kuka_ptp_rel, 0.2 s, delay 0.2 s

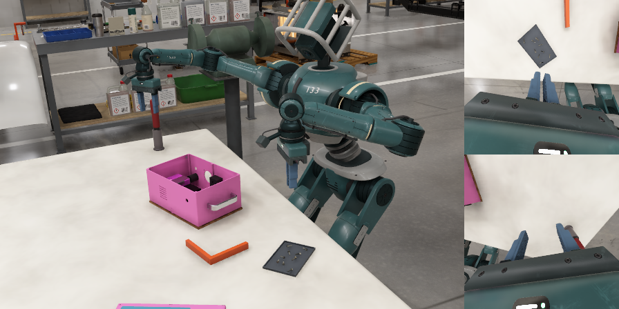R joints 119 63 -108 71 -81 102 -19, 481 -485 237, -1 0 -100, 42 -91 -1, 57. L joints 100 67 -80 102 -82 108 17, 428 354 225, 0 0 -100, -33 -94 0, 7. Torso joints 296. Base. Camera 1201 1392 833, -46 -80 -38, -86 51 -5

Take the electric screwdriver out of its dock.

R: PTP_REL {A1 3.95, A2 2.83, A3 -3.16, A4 -3.27, A5 -1.39, A6 1.20, A7 -5.73}
L: PTP_REL {A1 -2.68, A2 0.64, A3 -0.55, A4 0.29, A5 -1.68, A6 -2.73, A7 -17.27}
L: GRIP(8.7)
